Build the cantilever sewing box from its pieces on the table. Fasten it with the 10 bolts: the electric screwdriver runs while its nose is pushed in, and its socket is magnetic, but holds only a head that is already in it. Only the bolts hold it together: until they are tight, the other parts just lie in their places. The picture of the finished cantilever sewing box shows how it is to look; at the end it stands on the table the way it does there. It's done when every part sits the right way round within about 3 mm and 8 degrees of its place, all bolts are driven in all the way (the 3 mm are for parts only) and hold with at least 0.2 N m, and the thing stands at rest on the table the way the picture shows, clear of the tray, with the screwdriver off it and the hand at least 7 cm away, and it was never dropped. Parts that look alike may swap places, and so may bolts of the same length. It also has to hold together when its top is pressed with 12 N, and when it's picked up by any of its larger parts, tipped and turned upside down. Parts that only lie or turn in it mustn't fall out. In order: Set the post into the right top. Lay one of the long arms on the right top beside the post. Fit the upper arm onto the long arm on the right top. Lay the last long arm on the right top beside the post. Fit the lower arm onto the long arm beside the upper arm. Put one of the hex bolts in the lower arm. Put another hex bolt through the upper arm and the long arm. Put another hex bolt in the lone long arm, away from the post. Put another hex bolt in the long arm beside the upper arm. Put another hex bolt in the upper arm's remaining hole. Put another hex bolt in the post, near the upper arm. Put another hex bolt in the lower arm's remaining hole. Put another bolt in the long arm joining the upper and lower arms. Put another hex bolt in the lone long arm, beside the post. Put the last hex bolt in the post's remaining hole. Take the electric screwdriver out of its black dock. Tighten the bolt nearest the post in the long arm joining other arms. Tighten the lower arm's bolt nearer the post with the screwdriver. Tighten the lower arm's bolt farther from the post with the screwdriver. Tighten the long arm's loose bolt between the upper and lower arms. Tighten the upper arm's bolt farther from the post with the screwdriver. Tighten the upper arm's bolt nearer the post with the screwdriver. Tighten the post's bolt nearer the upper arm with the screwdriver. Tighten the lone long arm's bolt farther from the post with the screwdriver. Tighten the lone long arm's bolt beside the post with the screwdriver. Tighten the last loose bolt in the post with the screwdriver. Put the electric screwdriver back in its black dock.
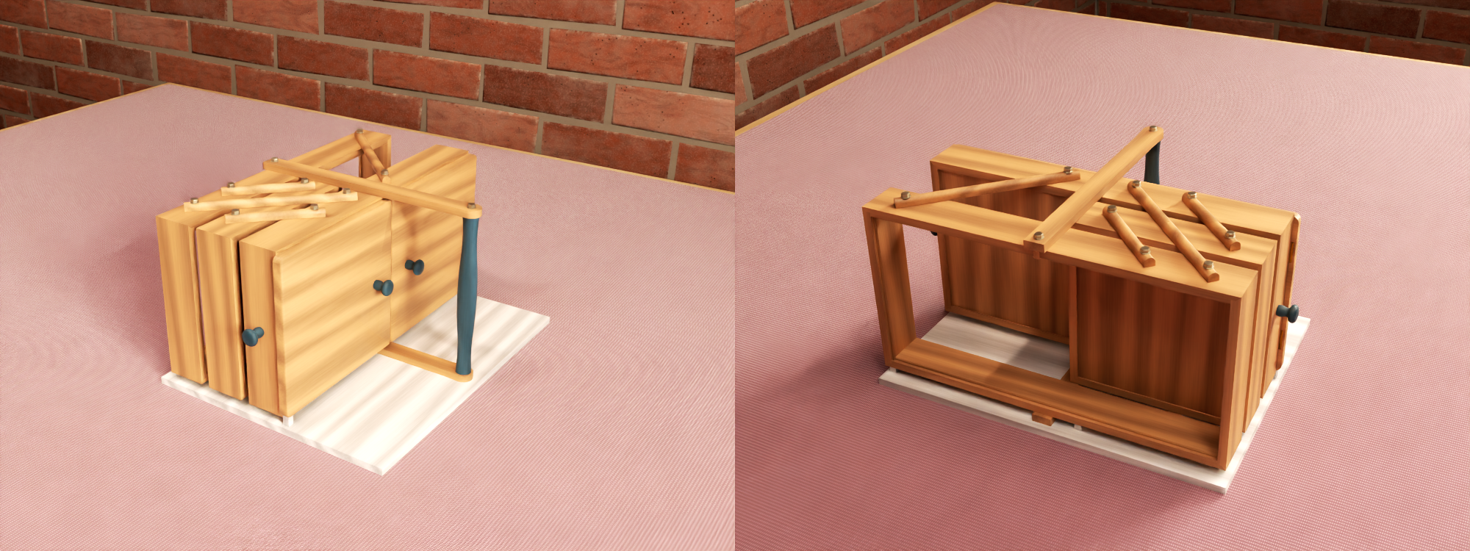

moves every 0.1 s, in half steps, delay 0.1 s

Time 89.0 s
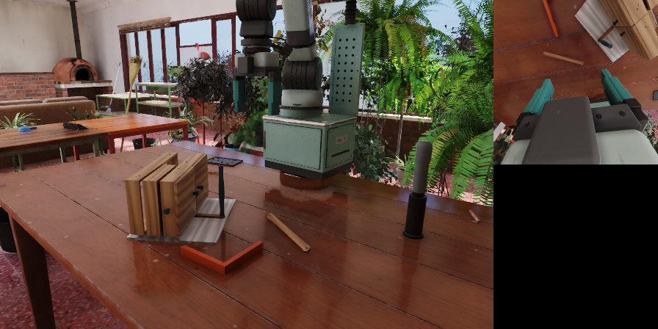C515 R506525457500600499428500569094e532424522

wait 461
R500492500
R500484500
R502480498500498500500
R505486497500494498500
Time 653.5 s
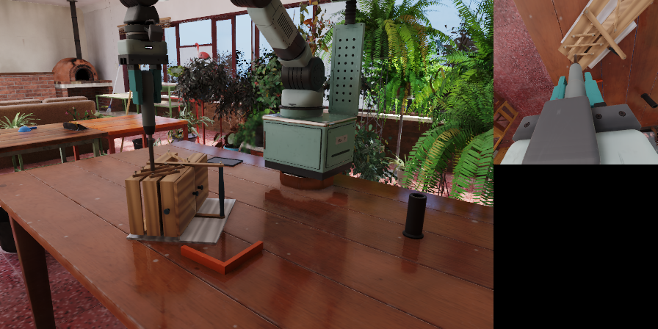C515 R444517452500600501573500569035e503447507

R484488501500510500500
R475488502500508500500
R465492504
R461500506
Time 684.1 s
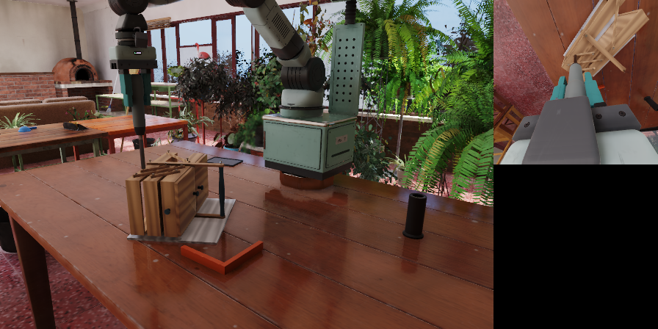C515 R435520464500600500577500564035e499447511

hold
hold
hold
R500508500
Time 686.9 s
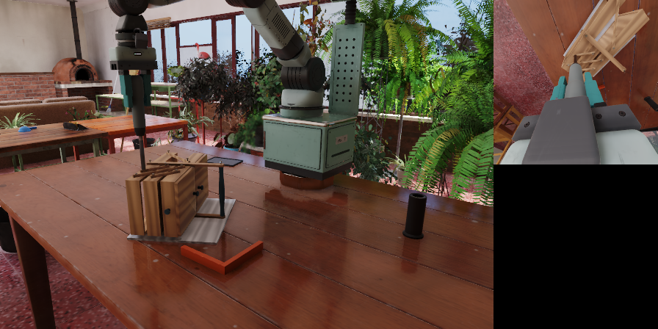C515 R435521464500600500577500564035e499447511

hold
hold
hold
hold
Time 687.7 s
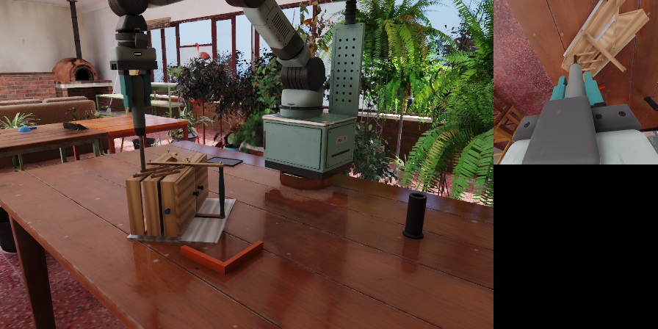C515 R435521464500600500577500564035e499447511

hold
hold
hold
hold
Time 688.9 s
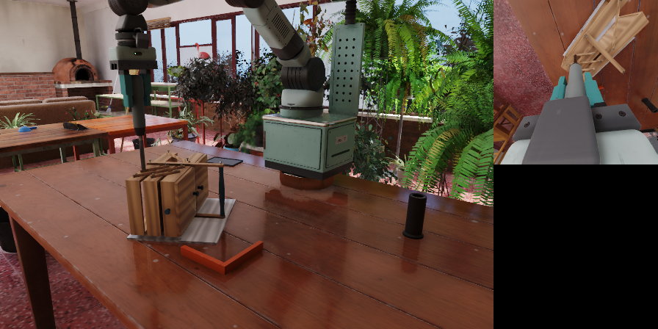C515 R435520464500600500574500567035e499447511

R500488500
R500482500502498500500
R502478502502500500500
R507482505500504500500
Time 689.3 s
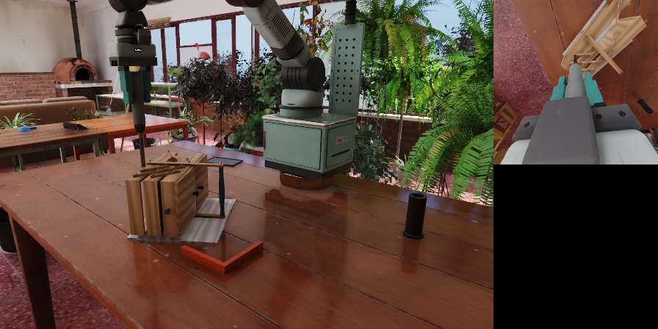C515 R435518464500600501572499570035e499446511

R515484510500508500500
R518484513500510500500
R525486518500510500500
R536492526
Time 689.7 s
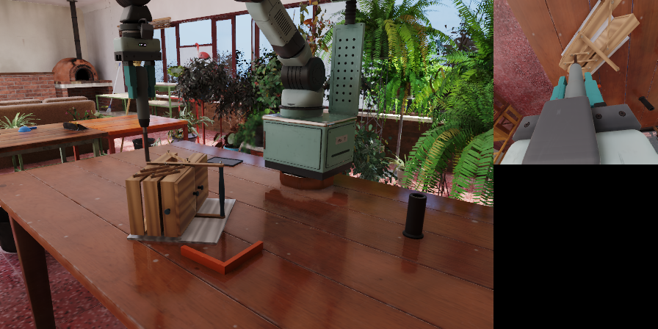C515 R438515466500600501576499565035e502443513

R544500529
R538504526
R529506521
R516508513
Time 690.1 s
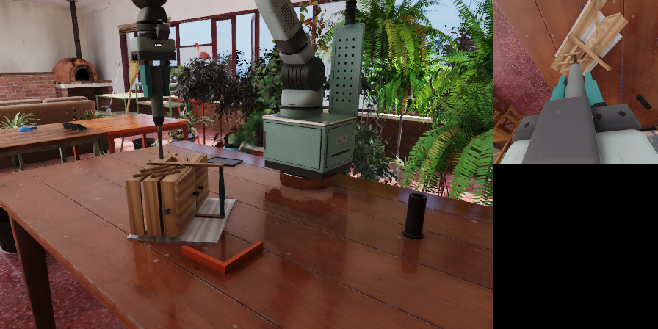C515 R446516472500600501577500564035e508435517

R507508505
R502504500
hold
hold
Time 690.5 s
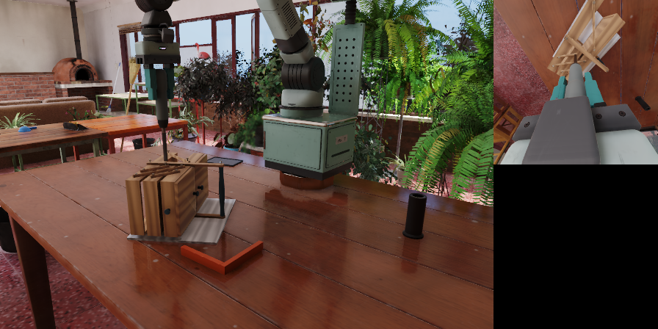C515 R447517473500600501577499564035e510434518

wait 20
R500500500
R498502500
R498504502
hold
R500500500
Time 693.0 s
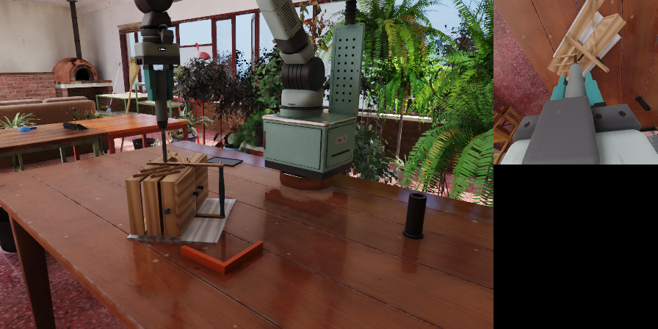C515 R447518473500600501577499564035e510434518

R500500500
R500502500500492500500
R500502500500478500500
R500500500500464500500
R500500500500460500500
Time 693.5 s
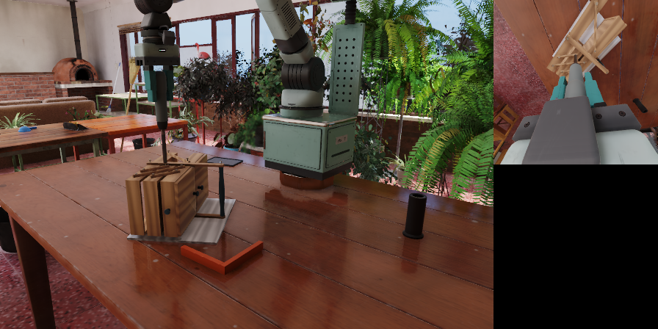C515 R447518473500600501572499569035e509434518

R500500500500458500500
R500500500500458500500
R502500500500460500500
R502500500500460500500
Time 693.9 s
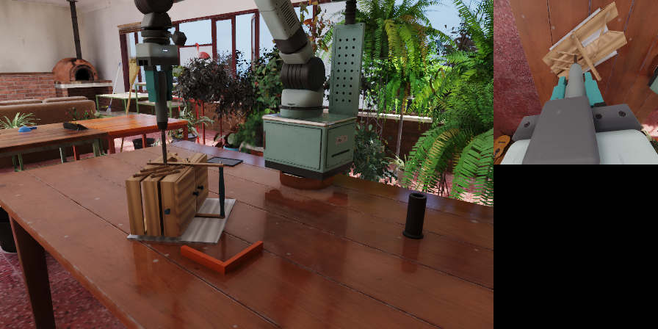C515 R447518473500600501549499587035e508434519

R502500500500466500500
R500498502500482500500
hold
hold
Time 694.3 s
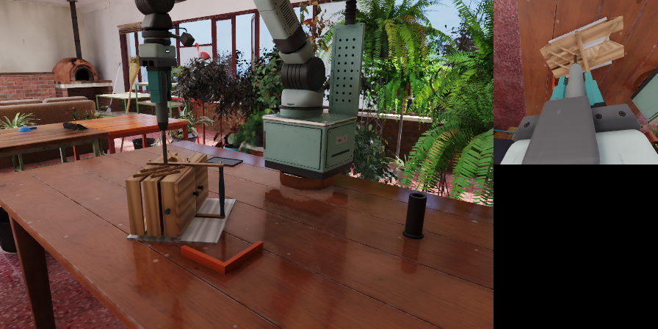C515 R447519473500600500529500596035e507434521

hold
hold
R500498500502500500500
R500500498
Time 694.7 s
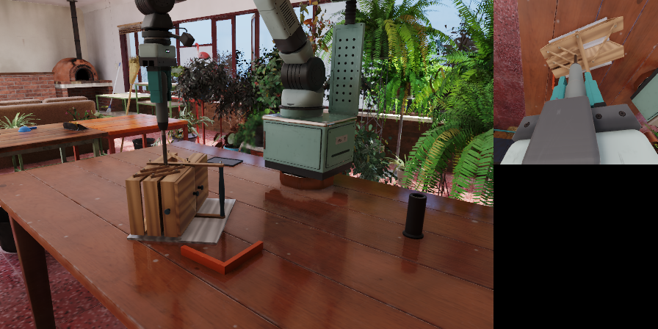C515 R447519473500600500529500596035e507434521

hold
hold
R500500500
R500502500
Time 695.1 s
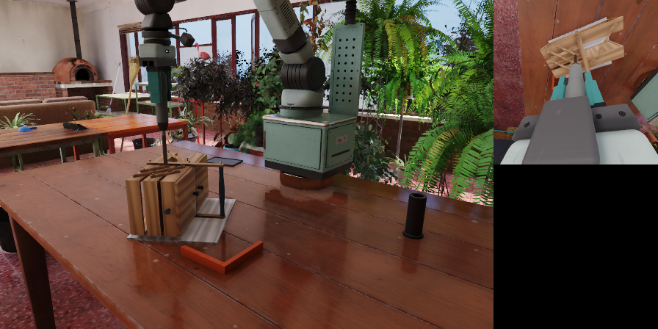C515 R447519473500600501529499596035e507434520

R500504500
R500506500e495500505
hold
R500506502
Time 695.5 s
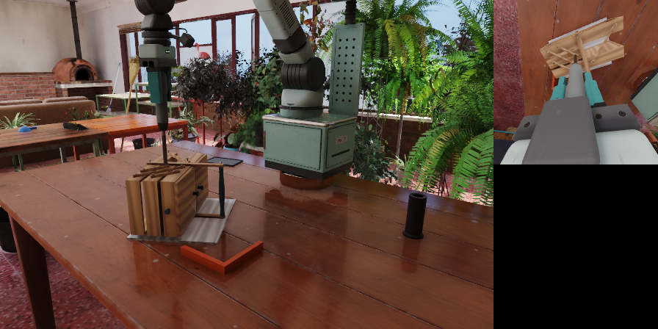C515 R447519473499600501529499596035e507434521

R500506502
R500508500
hold
R500508500
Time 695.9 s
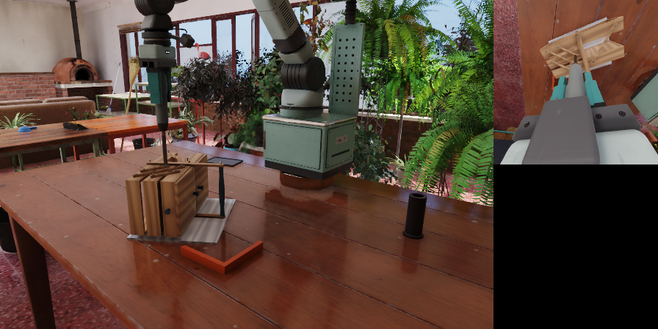C515 R447519473500600501529499596035e507434521

hold
hold
R500508502
hold
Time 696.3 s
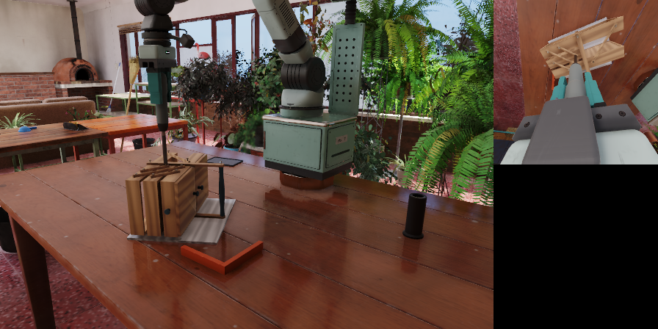C515 R447520473500600501529499596035e507434521

hold
hold
hold
hold
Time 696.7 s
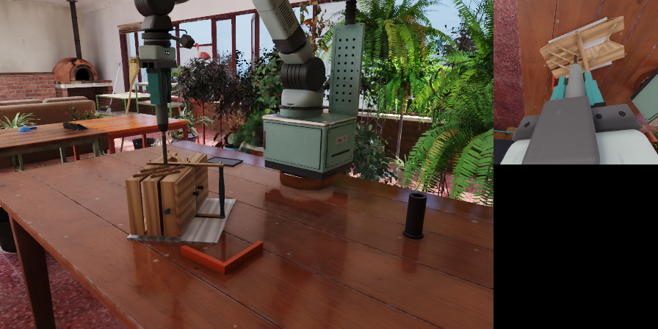C515 R447520473500600501529499596035e507434521

hold
hold
hold
hold
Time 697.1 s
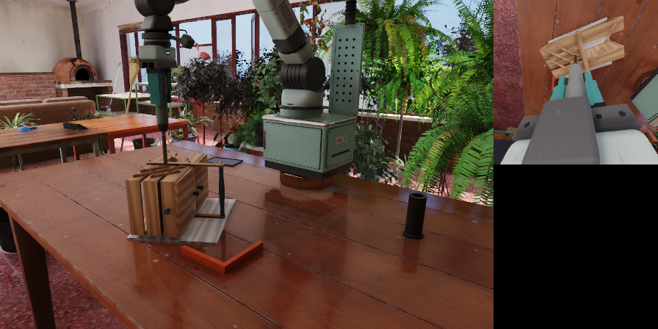C515 R447520473500600501529499596035e507434521

hold
R498508502
hold
hold
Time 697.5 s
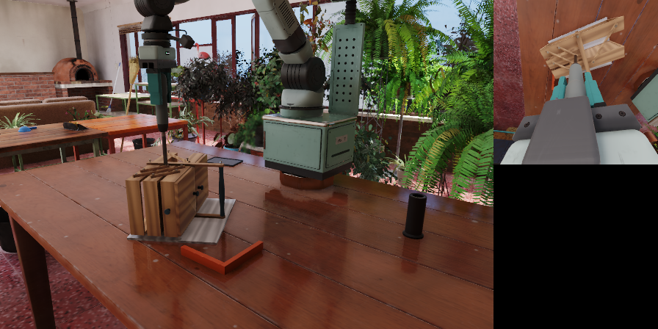C515 R447520473500600501529499596035e506434521

hold
hold
hold
R498508502
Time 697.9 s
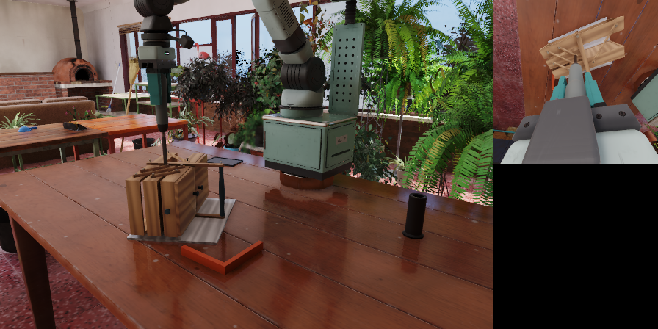C515 R447520473500600501529499596035e506434521

hold
hold
hold
hold
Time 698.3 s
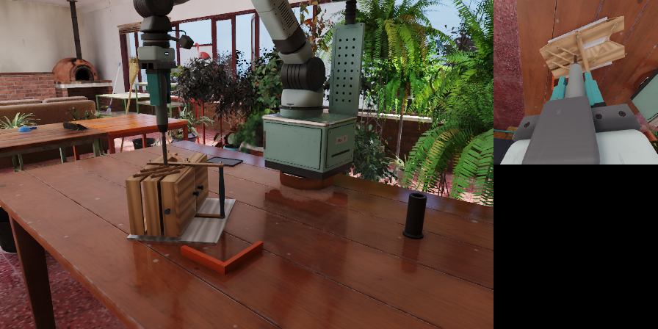C515 R447520473500600501529499596035e506435521

hold
R500508502
hold
hold
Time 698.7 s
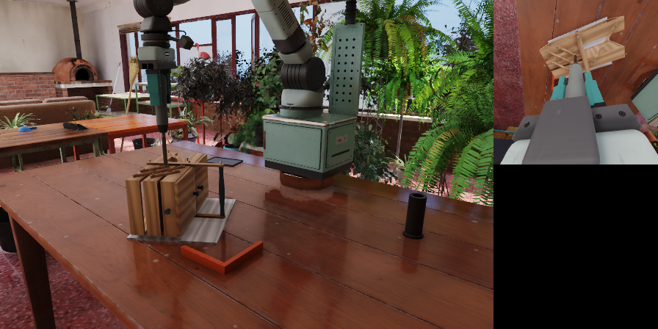C515 R447520473500600501529499596035e506435521

hold
hold
hold
hold
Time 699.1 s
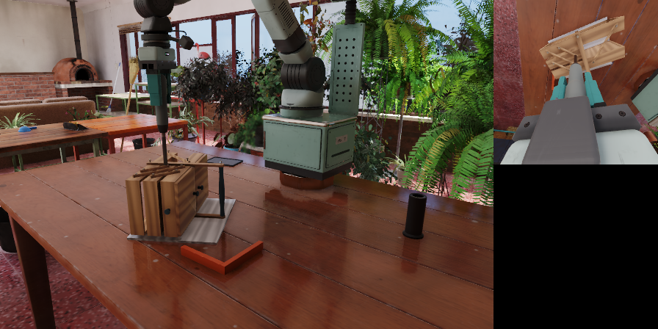C515 R447520473500600501529499596035e506435521

hold
R500508502
hold
hold
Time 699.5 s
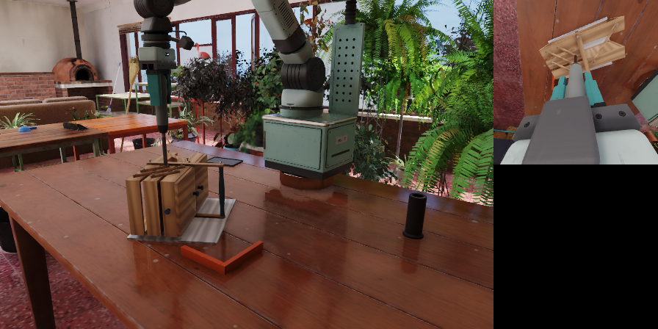C515 R447521473500600501529499596035e506435521

hold
hold
hold
hold
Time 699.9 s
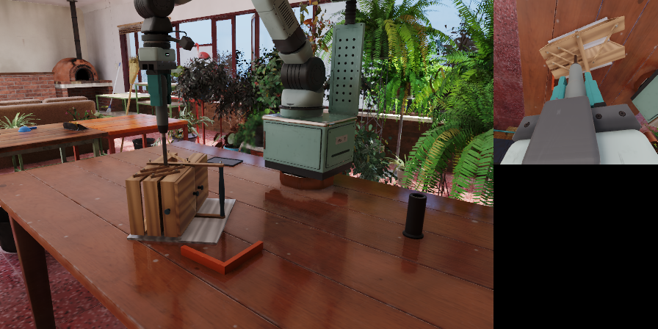C515 R447521473500600501528499596035e506434521

hold
R498508500
hold
hold
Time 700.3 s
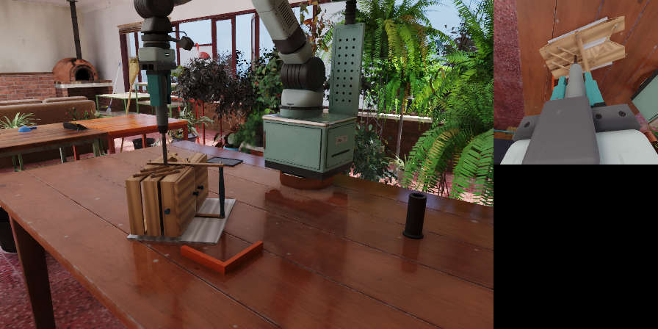C515 R447521473500600501529499596035e506435521

hold
hold
hold
hold
hold
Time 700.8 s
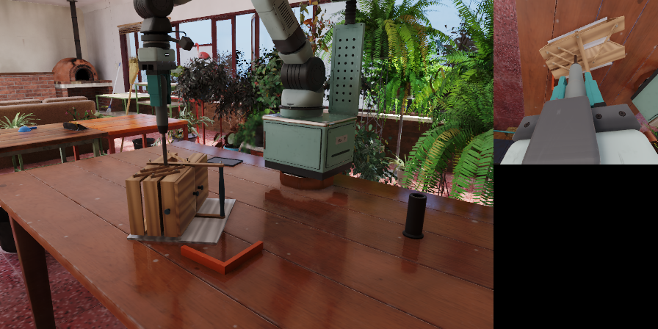C515 R447521473500600501529499596035e506435521

hold
hold
hold
hold
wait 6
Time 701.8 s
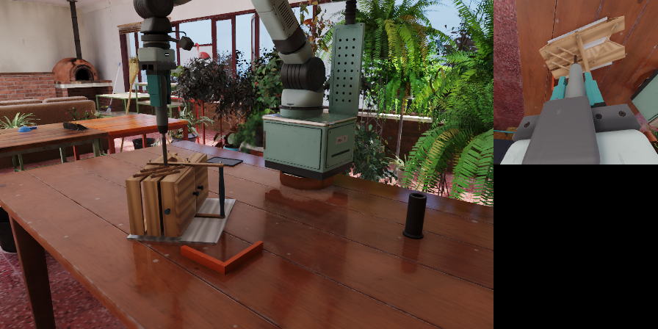C515 R447521473500600501529499596035e506435521

hold
hold
hold
R500504502500496502500
R500498502500488502500
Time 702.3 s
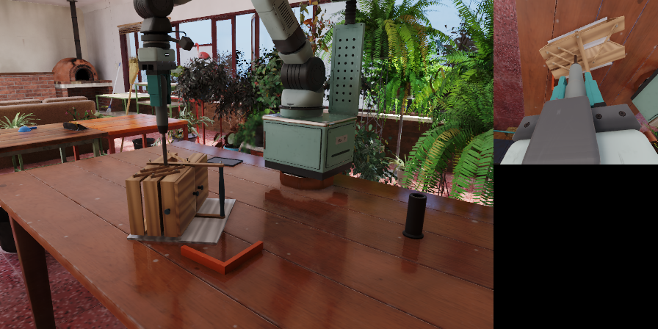C515 R447521473500600501529499596035e506435521

R500494502502486502500
R498492500
R498486502
R498480502
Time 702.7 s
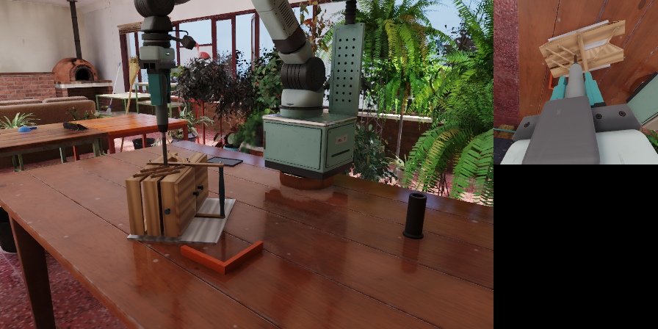C515 R447520473500600501522499598035e506434521

R497480504500502502500
R493484503500504500500
R486484510500508500500
R482484513500510500500
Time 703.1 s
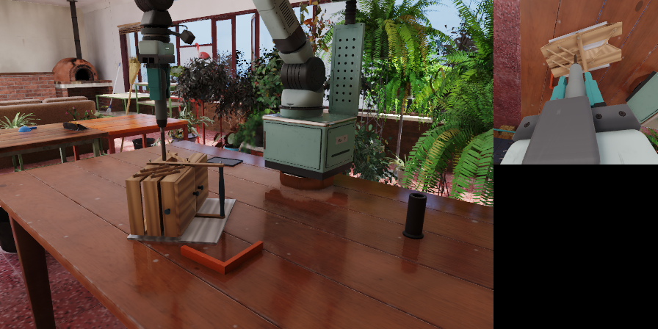C515 R446517473499600501523499597035e507434522

R472486520498510500500
R461494526
R457502529
R463508526
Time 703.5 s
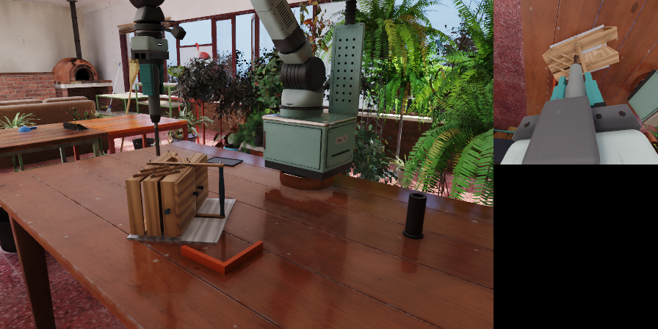C515 R441515477499600501529500596035e504434523

R473510518
R487510508
R493506503
hold
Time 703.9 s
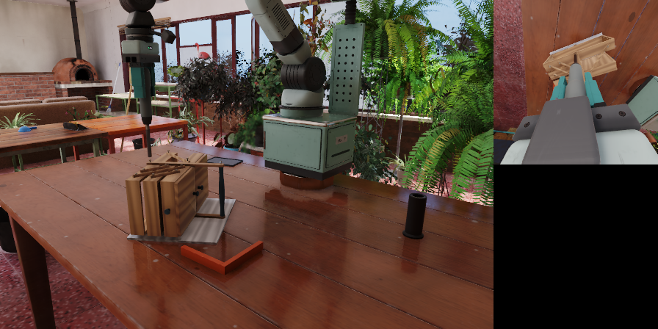C515 R435517481499600501529499596035e501437524

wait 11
R500500500
R502502500
R502504500
R502504500
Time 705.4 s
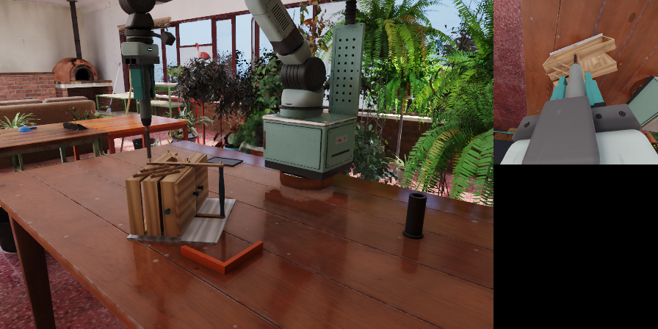C515 R435518481499600501529499596035e500437524

R500504500500504500500
R500502500500520500500
R500500500500534500500
R500498498500540500500
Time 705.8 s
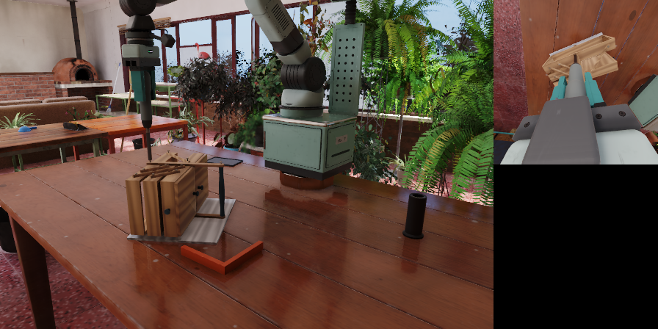C515 R435519481499600501534499594035e501437523

R500498500500540500500
R500498500500542498500
R500498502498542498500
R500498502498542500500
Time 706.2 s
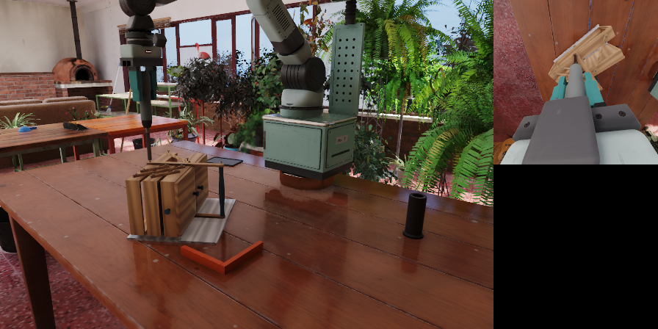C515 R435519481500600501559499581035e501437521

R500498500500536500500
R500498500500520500500
hold
hold
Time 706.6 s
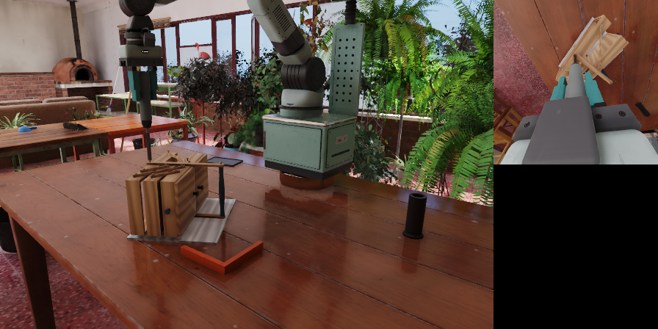C515 R435519481500600501576499565035e502438520

hold
hold
hold
R500500500
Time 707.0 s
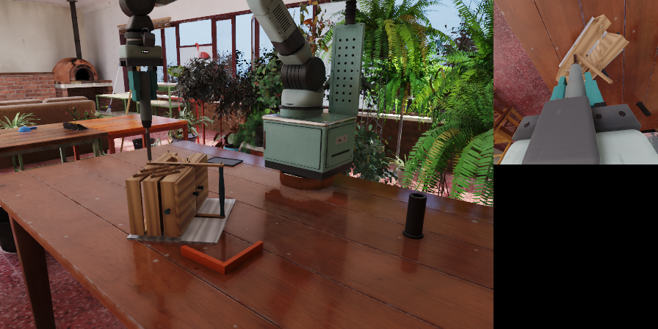C515 R435519481500600500577500564035e502437521

hold
R498500502
R498502502
hold
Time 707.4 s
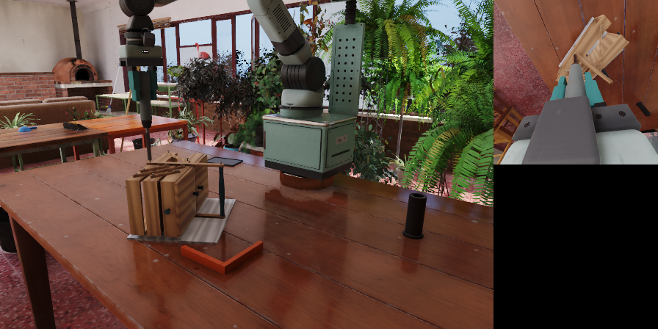C515 R434519481500600500577500564035e502437521

R500504500
R500506500
hold
R500506500
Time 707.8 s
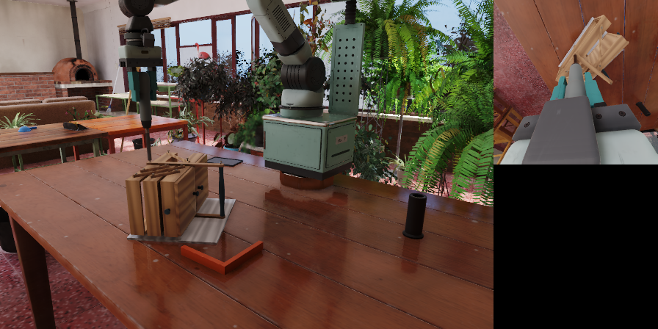C515 R434519482500600500577500564035e502438521

hold
R500508500
hold
hold
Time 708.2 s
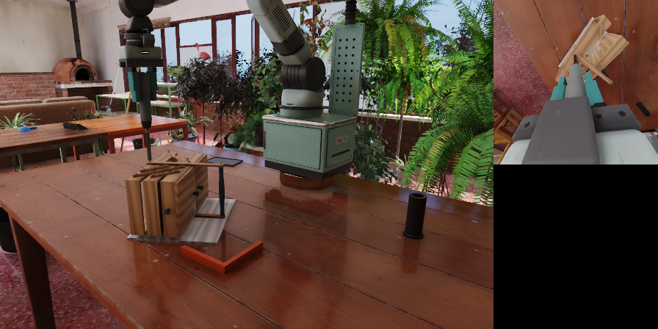C515 R434519482500600500577500564035e502438520

R500508500500502500500
hold
hold
hold
